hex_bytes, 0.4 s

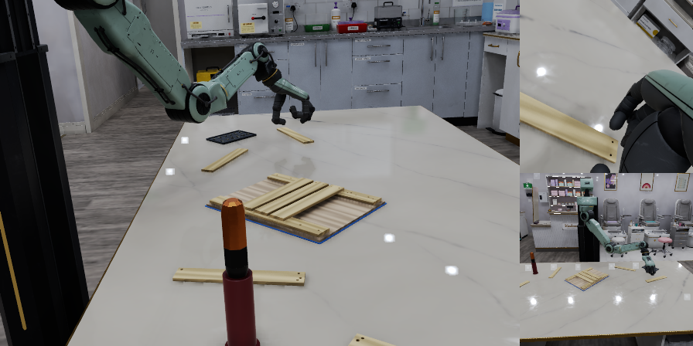R 90 390 1647, -1 100 -1, 98 1 21, 29, tips 22 23 129, 22 90 130, 8 52 90, -13 48 79. Base. Camera 445, -2 32 95, 100 5 0

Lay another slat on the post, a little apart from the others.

BB389E89F7FF80662CBF4800800800800800800800800800800800800800800800
